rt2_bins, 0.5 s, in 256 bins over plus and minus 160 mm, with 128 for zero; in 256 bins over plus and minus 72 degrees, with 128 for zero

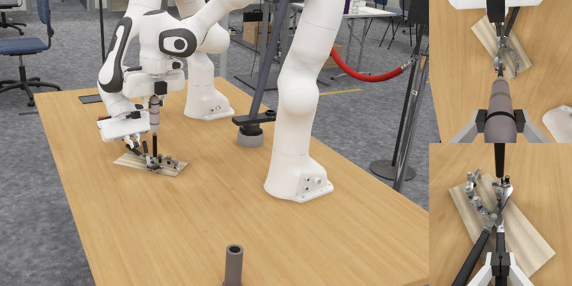R 447 -27 810, -16 73 -66, 98 22 0, 2. L 415 106 1002, 0 -2 -100, -98 -18 0, 32. Camera 856 1509 1522, -39 -83 -41, -91 41 4

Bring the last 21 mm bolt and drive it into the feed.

0 128 128 128 128 128 128 236 127 130 124 128 128 128 255
